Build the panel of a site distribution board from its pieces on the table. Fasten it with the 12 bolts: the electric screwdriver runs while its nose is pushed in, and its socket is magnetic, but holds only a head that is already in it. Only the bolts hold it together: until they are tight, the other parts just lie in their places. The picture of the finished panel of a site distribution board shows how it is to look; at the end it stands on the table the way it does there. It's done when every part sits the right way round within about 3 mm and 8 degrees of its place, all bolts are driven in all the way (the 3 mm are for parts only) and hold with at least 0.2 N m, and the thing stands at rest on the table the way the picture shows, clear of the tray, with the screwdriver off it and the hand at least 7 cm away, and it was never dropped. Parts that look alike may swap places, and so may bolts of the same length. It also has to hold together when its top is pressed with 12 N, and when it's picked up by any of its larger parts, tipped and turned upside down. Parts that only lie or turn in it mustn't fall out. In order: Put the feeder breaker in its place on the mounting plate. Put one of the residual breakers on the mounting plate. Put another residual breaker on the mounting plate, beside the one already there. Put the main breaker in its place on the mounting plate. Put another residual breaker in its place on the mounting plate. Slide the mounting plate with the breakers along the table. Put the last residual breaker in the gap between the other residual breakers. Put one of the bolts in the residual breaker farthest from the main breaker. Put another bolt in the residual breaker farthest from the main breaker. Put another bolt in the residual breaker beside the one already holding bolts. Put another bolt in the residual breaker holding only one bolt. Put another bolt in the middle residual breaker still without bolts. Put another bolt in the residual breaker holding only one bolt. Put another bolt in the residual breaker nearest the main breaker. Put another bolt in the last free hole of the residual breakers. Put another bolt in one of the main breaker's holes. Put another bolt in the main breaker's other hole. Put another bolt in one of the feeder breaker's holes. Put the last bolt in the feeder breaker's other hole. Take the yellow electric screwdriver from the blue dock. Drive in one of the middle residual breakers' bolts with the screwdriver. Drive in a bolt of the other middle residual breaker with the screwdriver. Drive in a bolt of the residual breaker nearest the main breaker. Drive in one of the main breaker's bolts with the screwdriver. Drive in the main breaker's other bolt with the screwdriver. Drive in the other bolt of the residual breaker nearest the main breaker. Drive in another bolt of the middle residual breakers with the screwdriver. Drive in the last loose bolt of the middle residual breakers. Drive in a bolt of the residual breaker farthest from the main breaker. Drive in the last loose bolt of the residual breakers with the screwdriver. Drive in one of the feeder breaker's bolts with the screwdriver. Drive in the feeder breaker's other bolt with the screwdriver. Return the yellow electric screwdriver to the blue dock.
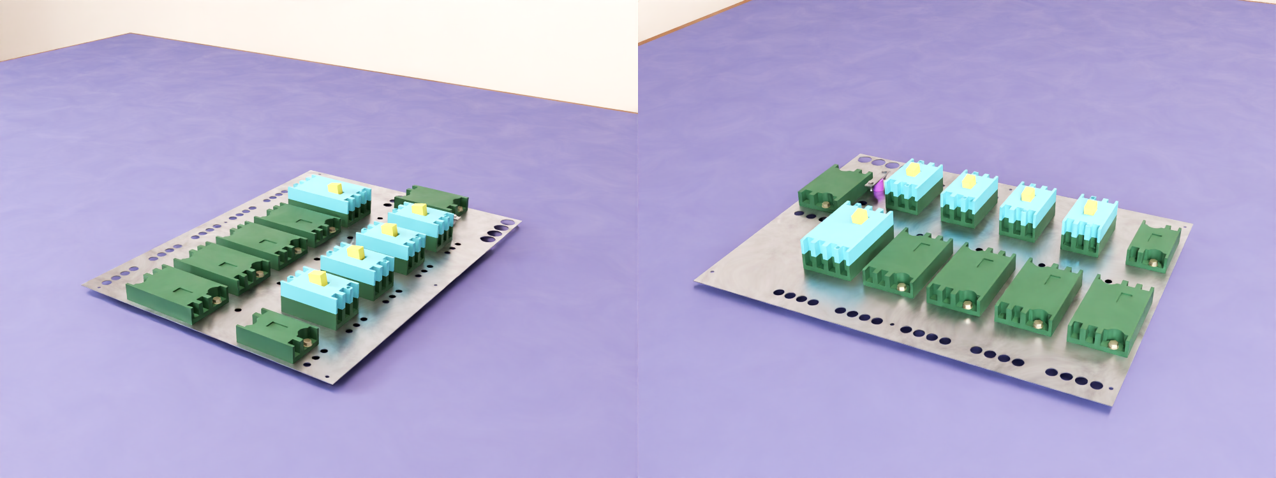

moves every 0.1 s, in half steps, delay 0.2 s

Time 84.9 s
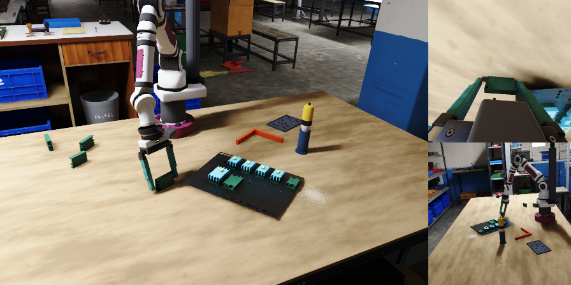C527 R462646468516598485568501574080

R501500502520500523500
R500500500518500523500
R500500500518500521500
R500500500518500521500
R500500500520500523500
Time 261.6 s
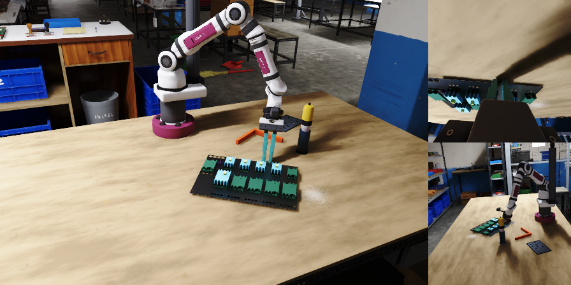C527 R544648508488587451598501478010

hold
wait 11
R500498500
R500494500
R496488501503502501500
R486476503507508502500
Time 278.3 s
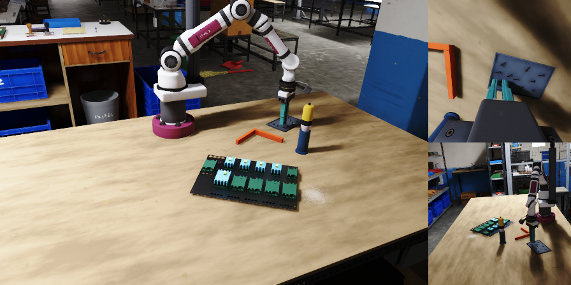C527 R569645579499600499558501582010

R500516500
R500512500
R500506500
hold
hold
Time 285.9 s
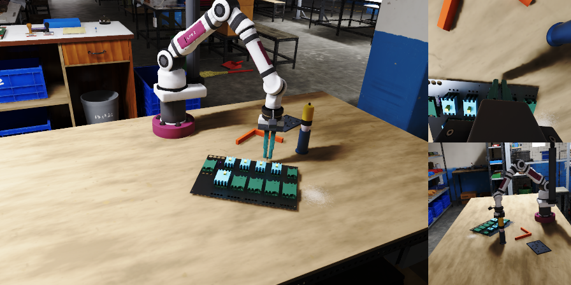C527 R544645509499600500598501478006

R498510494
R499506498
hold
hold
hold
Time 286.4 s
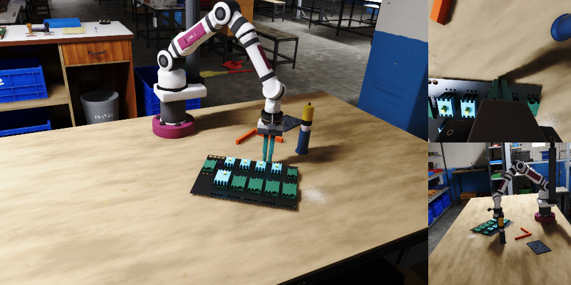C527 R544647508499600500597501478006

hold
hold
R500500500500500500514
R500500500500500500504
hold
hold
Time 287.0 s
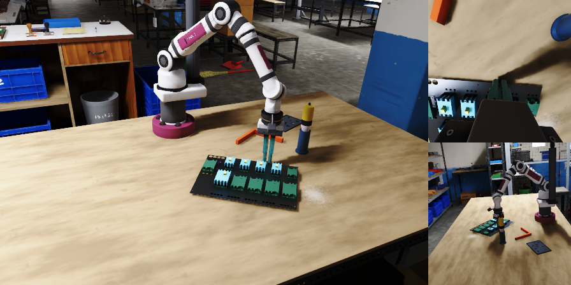C527 R544647508499600500597501478007

hold
hold
hold
hold
hold
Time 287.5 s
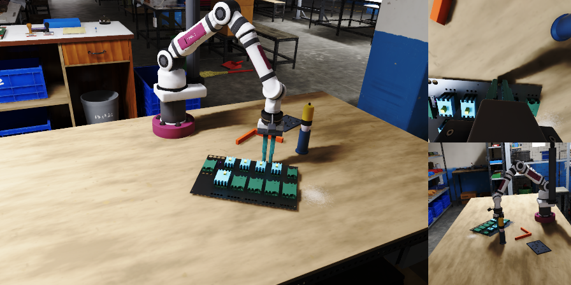C527 R544647508499600500597501478010

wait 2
R500500500498500501500
R500500500494500502500
R500500500487500504500
R503502501475498506500
R503502501465498508500
R503502501459500510500
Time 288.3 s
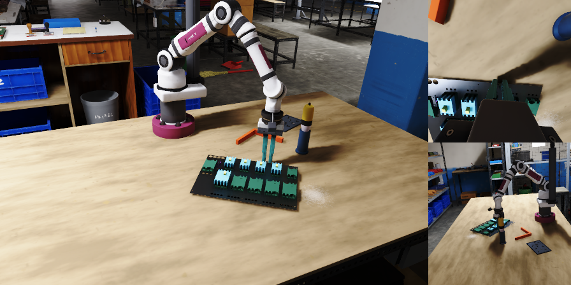C527 R544647508497600493597502478010

R502500499456500508500
R499502498462500506500
R497502499468500506500
R498500501479500505500
R500500500488500502500
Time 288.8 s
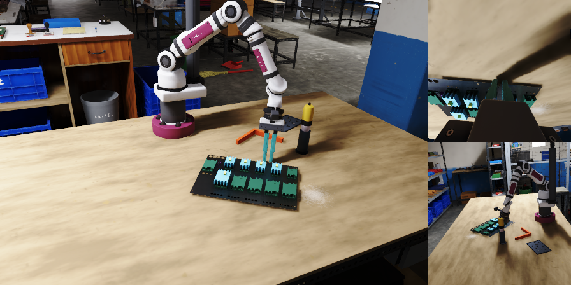C527 R544648508490590458598501478010

hold
hold
hold
hold
hold
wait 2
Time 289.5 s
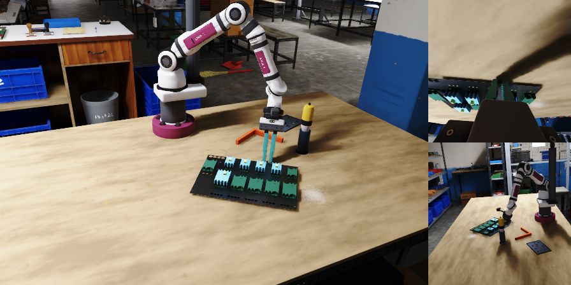C527 R544648508488587451598501478010

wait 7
R497500499
hold
R500500500
hold
R500500500500500500490
hold
hold
hold
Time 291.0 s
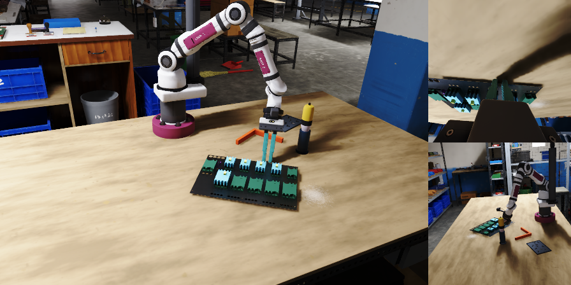C527 R544648508488587451598501478006

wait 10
R500496500
R500492500
R503482495503504495500
R504468486507510489500
R509456471514518478500
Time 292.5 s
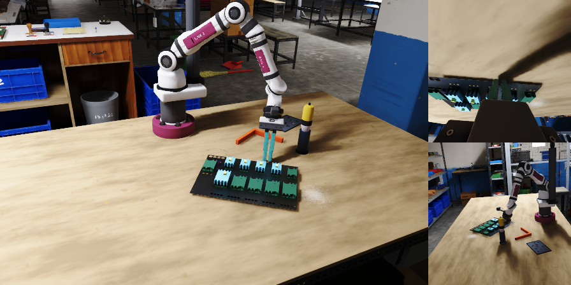C527 R544646507489587452597499477006

R512450456521528470500
R516450446528536463500
R516454440530540458500
R517464437532542457500
R519474439535542459500
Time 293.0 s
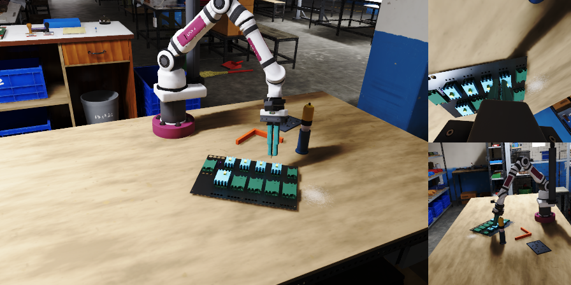C527 R548633496506596473584480449006

R519482439537542460500
R517490437539540459500
R519494437542540461500
R519496437544540462500
R515506438545538464500
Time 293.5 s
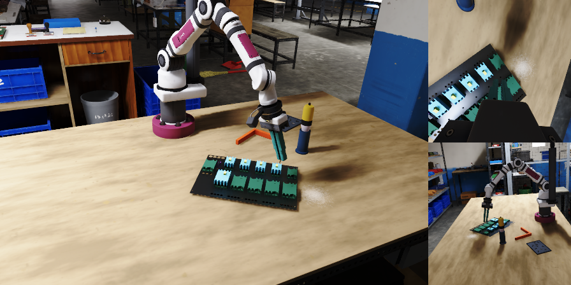C527 R553628479536593500549481415006

R516516440547536465500
R516528442548534467500
R517538444549532469500
R514542453540526476500
R512540466530518482500
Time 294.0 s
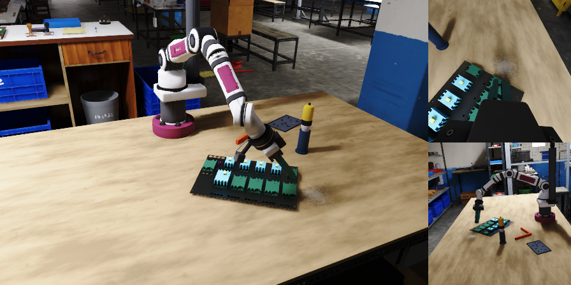C527 R557633462565573521518513402006

R509532482518510490500
R504520494509506495500
R502512499
hold
R501502502
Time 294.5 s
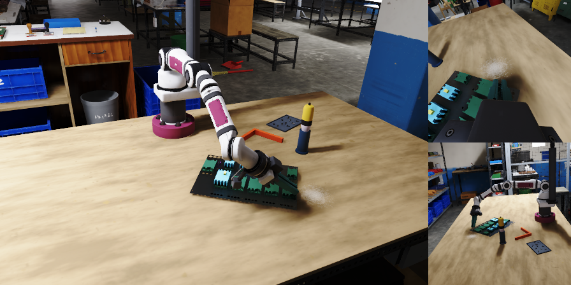C527 R559639457574563525511526404006

hold
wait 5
R500502500
R500504500
R500506500
R500510500
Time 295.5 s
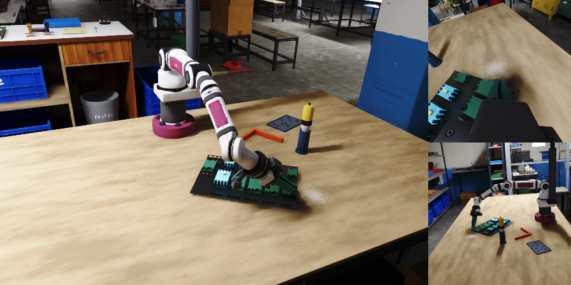C527 R559639457573563525511526404006

R501512502
R500512500
R500508500
R500504500
hold
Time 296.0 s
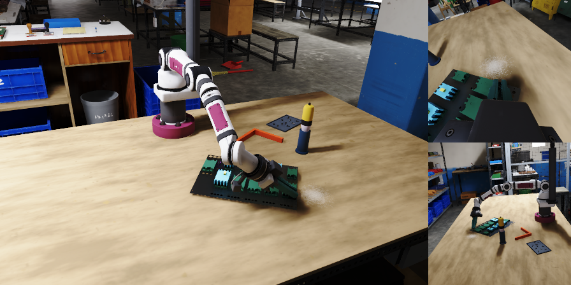C527 R559642457573563526511526404006

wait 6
R500500500
R499498498
R499496498
R500498500
R500502500
R500504500
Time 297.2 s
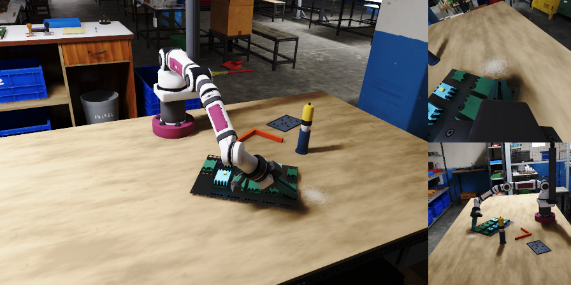C527 R559642457573563525510526404006

R500504500
hold
R500502500
hold
hold
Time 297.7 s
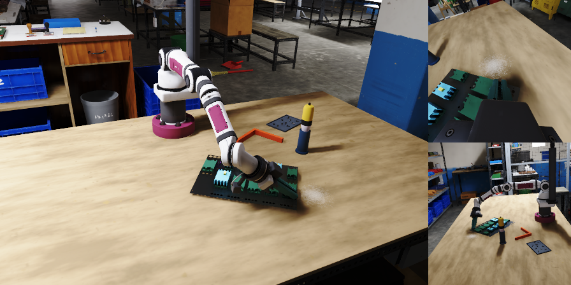C527 R559642457573563525511526404006

hold
hold
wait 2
R500498500
hold
R500500500500500500514
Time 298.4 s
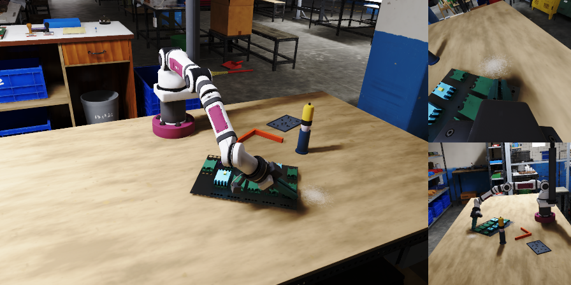C527 R559642457573563525511526404006

R500500500500500500504
hold
hold
hold
hold
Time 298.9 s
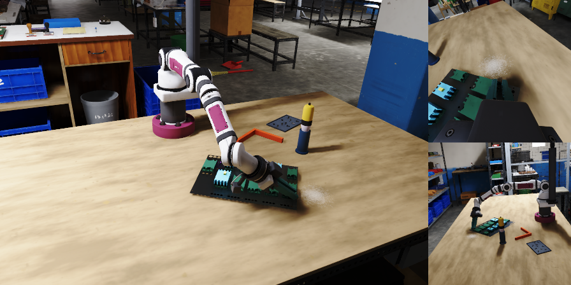C527 R559642457573563525511526404010

hold
hold
hold
hold
hold
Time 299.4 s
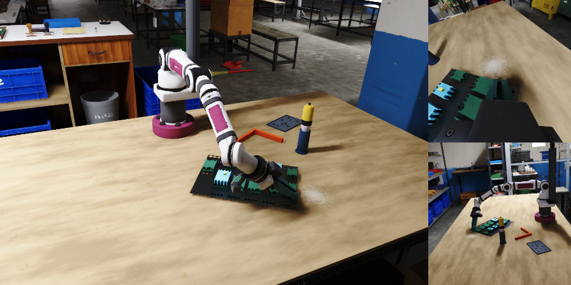C527 R559642457573563525511526404010

hold
hold
hold
hold
hold
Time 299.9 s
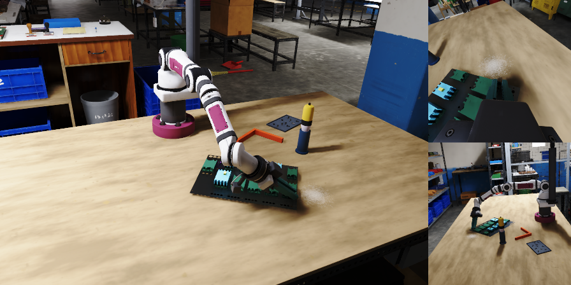C527 R559642457573563525511526404010

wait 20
R500496500
R501488502
R501472508499498503500
R501454516497494503500
R505440532492488503500
R508428548489482504500
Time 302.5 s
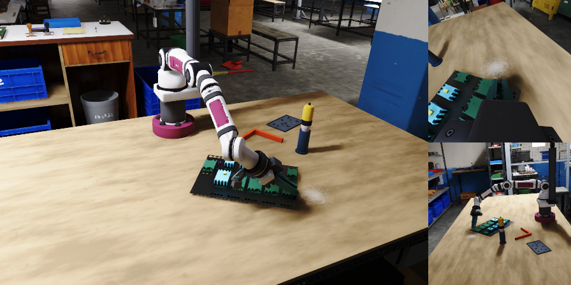C527 R559636459572564526512525404010

R509420558485478507500
R511416564484476508500
R511418570483474506500
R510422573483472506500
R512422574484470508500
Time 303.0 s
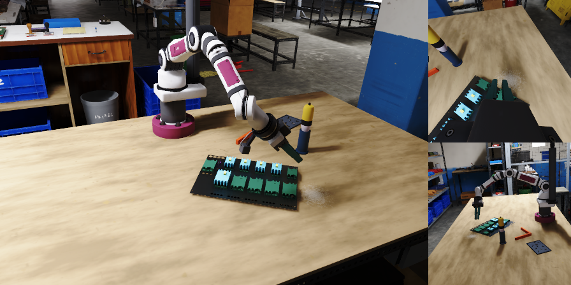C527 R561616474564572528529512405010

R512422574484468508500
R512428574483466506500
R513434576483464506500
R514448584481460506500
R514466592479458507500
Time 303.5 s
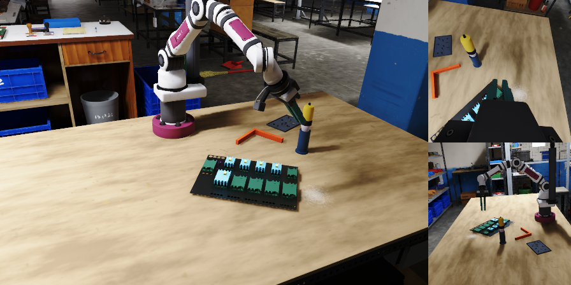C527 R564596494551580531554498416010

R516484598479454507500
R515498600479450507500
R514504603479448505500
R515504607479448505500
R517502606479446505500
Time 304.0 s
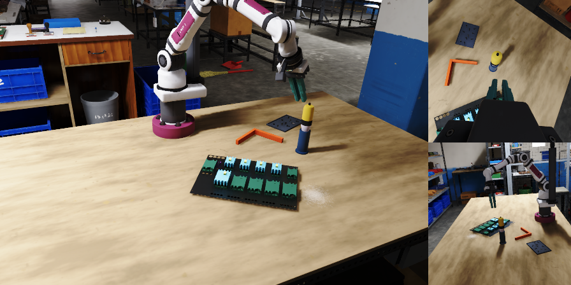C527 R568593520532589531584488447010

R519502606479444505500
R518510604480446505500
R519518599482448502500
R516532592482452502500
R514548584484456503500
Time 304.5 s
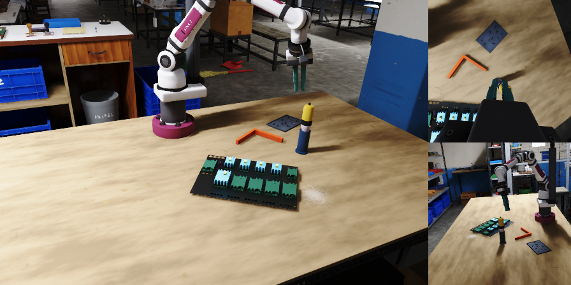C527 R572595547515596523599486497010

R514564578486458503500
R512574574488460502500
R512578572488462502500
R514578571488462502500
R513580570490464501500
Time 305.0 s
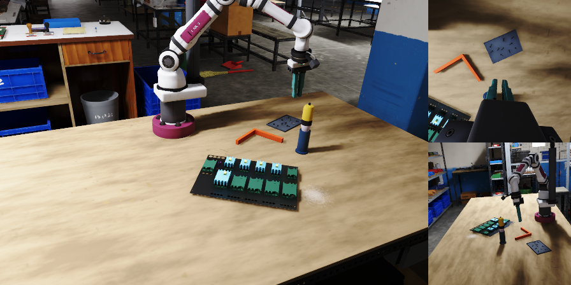C527 R575612567504599513593491536010

R512582566490466501500
R511582564490468501500
R512582561489468499500
R510576554492472501500
R508564542494480500500
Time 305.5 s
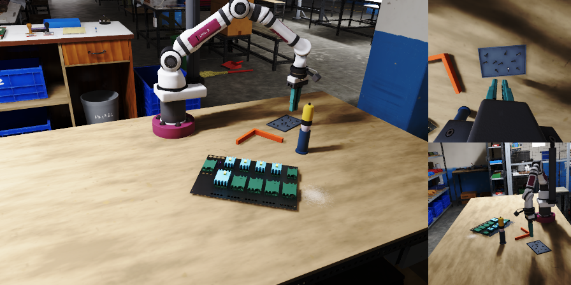C527 R579636586499600501575500566010

R506542525497488499500
R504524511499494498500
hold
R501504502
hold
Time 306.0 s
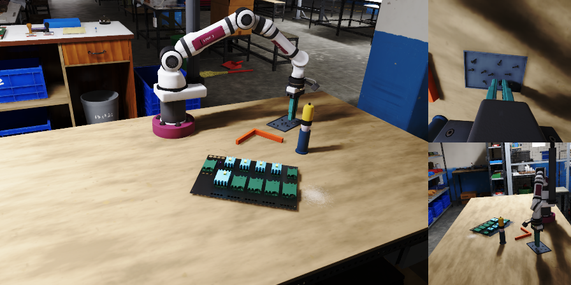C527 R580644591499600498569502572010

hold
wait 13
R500504500500498500500
R502510499
R502516499500498500500
R499518498
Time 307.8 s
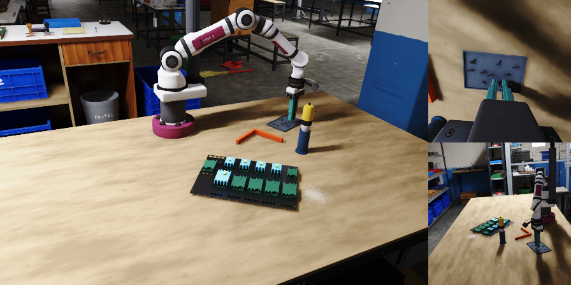C527 R580645591499600499569502573010

R500512500
R500506500
hold
hold
hold
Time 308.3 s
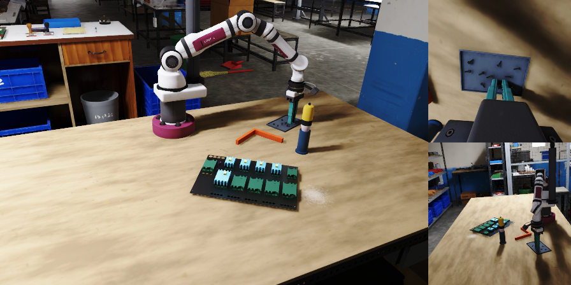C527 R580648591499600499568502573010

hold
R500500500500500500490
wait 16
R500498500
R500494500
R496484493
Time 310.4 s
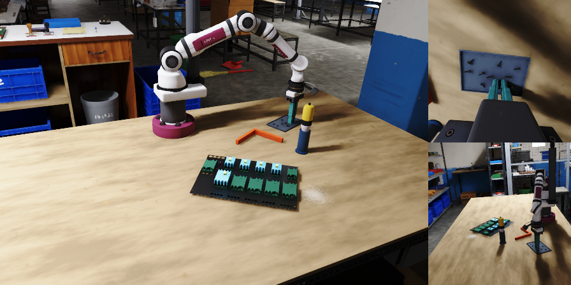C527 R580648591499600499568502573006

R488472483500504500500
R476460468500510500500
R462450451501516502500
R452446438501520502500
R445446430499522503500
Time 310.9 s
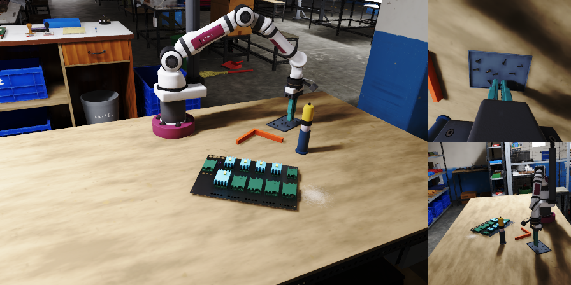C527 R575639584500600499573500568006

R441448425497524503500
R441448425497526503500
R443456420499530504500
R448468414499534504500
R450478409499538503500
